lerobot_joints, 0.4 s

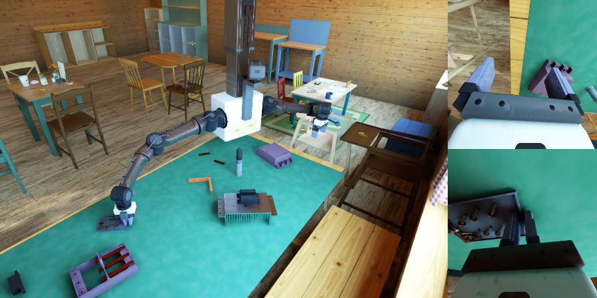R joints 68 87 -97 42 111 -70 -21, 265 -859 15, 0 0 -100, 47 88 0, 13. L joints 56 68 -36 124 92 -115 60, 396 369 207, 0 0 -100, 17 -98 0, 94. Torso joints 209. Base. Camera 1313 -997 1024, -70 48 -53, 56 83 0
{"right_j1.pos": 68.0, "right_j2.pos": 87.5, "right_j3.pos": -96.6, "right_j4.pos": 42.5, "right_j5.pos": 111.3, "right_j6.pos": -70.5, "right_j7.pos": -20.8, "right_grip.pos": 14, "left_j1.pos": 56.0, "left_j2.pos": 68.2, "left_j3.pos": -35.8, "left_j4.pos": 123.8, "left_j5.pos": 91.9, "left_j6.pos": -115.1, "left_j7.pos": 60.1, "left_grip.pos": 100, "t1.pos": 209.3, "forward.pos": 0.0, "left.pos": 0.0, "turn_left.pos": 0.0}

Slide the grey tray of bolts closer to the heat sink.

{"right_j1.pos": 68.1, "right_j2.pos": 87.5, "right_j3.pos": -96.6, "right_j4.pos": 42.5, "right_j5.pos": 111.3, "right_j6.pos": -70.5, "right_j7.pos": -20.7, "right_grip.pos": 0, "left_j1.pos": 56.0, "left_j2.pos": 68.2, "left_j3.pos": -35.8, "left_j4.pos": 123.7, "left_j5.pos": 91.9, "left_j6.pos": -115.1, "left_j7.pos": 60.1, "left_grip.pos": 100, "t1.pos": 209.3, "forward.pos": 0.0, "left.pos": 0.0, "turn_left.pos": 0.0}
